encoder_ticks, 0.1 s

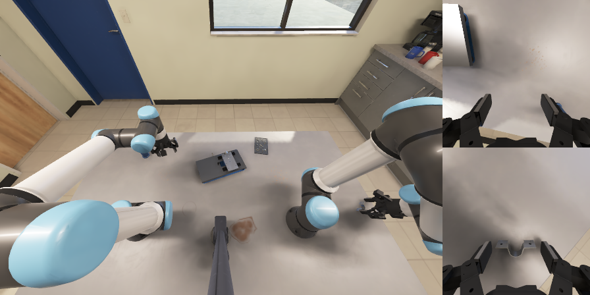R joints -109 7 131 116 79 25, 127 -778 796, 30 29 -91, 69 -73 0, 79. L joints -2 -17 131 114 90 -163, 399 299 930, -1 1 -100, -33 94 1, 80. Camera -86 -1 1616, 60 -1 -80, -1 -100 0
805,2132,3539,3373,2948,2334,79,2023,1856,3537,3344,3074,194,80

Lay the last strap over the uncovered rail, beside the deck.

804,2146,3552,3402,2947,2334,79,2025,1856,3537,3345,3076,196,80
